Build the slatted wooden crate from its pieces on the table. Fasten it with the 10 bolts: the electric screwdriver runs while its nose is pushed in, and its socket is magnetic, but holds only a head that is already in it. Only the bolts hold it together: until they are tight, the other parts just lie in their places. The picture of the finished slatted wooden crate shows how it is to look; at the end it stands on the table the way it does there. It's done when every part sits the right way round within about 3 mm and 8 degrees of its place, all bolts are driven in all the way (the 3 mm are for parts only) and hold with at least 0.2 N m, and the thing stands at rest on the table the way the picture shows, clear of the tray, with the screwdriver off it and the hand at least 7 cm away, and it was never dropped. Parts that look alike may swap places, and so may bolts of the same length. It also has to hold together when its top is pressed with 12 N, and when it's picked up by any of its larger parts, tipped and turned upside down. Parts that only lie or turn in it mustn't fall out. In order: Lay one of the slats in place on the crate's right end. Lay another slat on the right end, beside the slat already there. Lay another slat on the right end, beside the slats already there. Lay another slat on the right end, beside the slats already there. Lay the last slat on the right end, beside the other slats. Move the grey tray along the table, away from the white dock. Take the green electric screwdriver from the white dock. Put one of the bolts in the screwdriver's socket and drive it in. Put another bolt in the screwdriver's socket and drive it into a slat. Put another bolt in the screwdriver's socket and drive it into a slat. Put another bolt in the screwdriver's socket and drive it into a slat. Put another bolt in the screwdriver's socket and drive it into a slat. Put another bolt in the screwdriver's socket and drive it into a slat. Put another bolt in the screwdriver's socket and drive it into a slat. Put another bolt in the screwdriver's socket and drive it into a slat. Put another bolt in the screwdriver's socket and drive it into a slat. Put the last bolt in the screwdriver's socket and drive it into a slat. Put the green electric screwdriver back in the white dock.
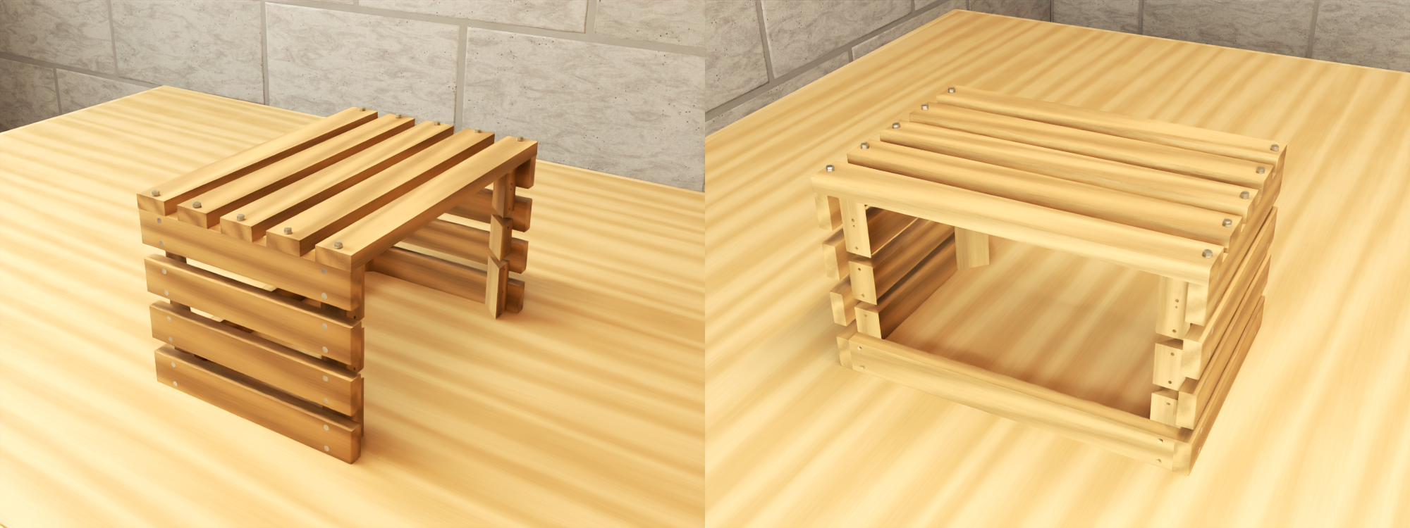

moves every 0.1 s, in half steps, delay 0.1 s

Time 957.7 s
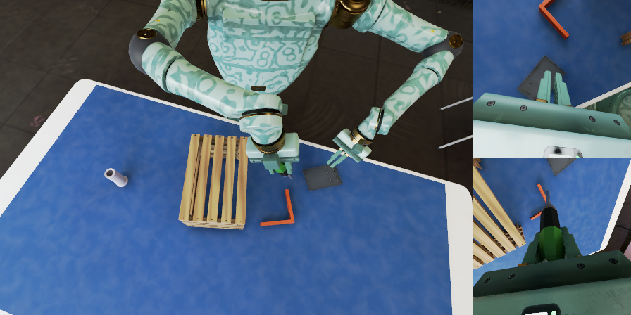C566 R533635299534593485593465493034e457589352 L592689327462587468433498574007e660618396

R461482456491488518500 L514524507512466490500e492504482
R461482456491486518500 L514526507512466492500
R462480454489486517500 L514524507512464492500
R460480453489488517500 L513526511514466490500
R460482453489488517500 L513526511514466492500
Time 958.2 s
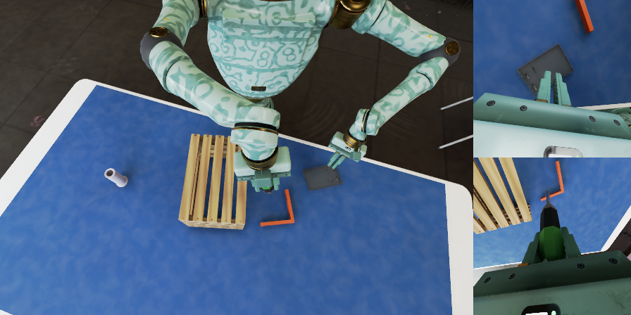C566 R521630285519596481598483509034e466588352 L596697328483594470411498545007e657621391

R462486454490486515500 L513526511515466495500
R464492454488486515500 L513524511515466495500
R466500460488488515500 L510524512515466495500
R474506467491492512500 L508524512515466495500
R484508479495494507500 L508524512516466497500
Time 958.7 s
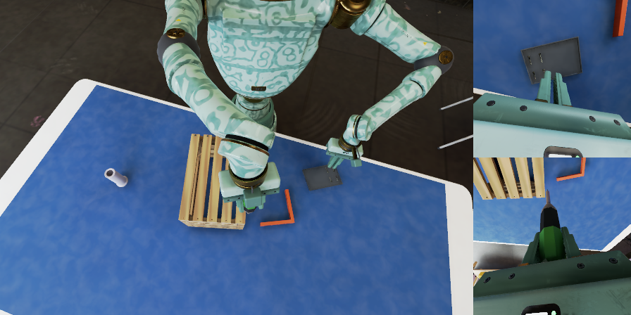C566 R511629273508596474598498521034e475589352 L600705331496598480401499515007e654624386

R491508490497496503500 L511524511515466499500
R497506497 L510524512515466501500
L508524512515468501500
L507526509515472501500
R501496503499500502500 L507528509513476500500
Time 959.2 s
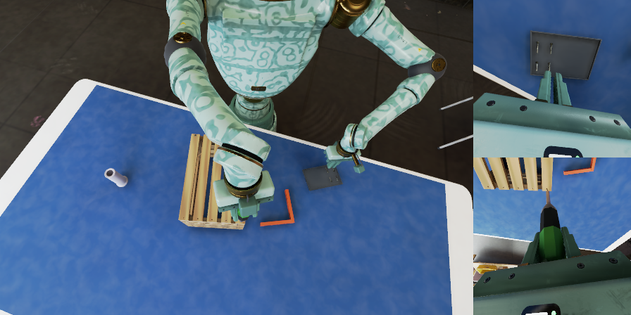C566 R510631270506596472597501524034e476591352 L603712333500600493401499484007e651628384

L504530508508482501500
L502530505504488501500
L500526504
L499516502
L500506500
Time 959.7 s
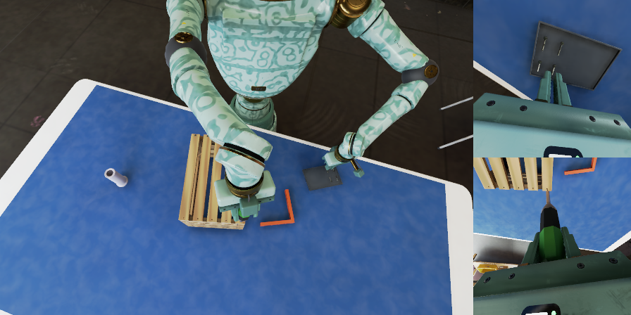C566 R510631270505596472597502524034e476591352 L604720335500600499404499472007e649632383

hold
hold
hold
hold
L499500502
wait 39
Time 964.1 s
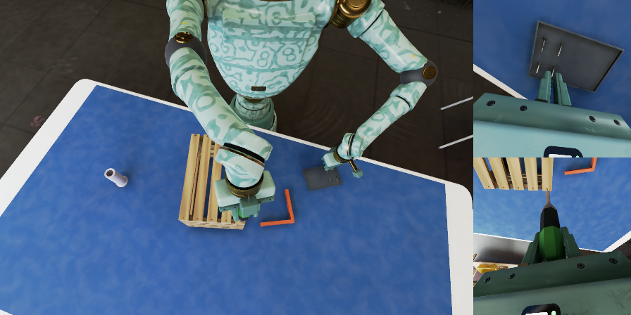C566 R510631270505596472597501524034e476591352 L604720335500600499404499472007e649632383

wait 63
R499496504
hold
R499498504
R499502504
R499504504
R499504502
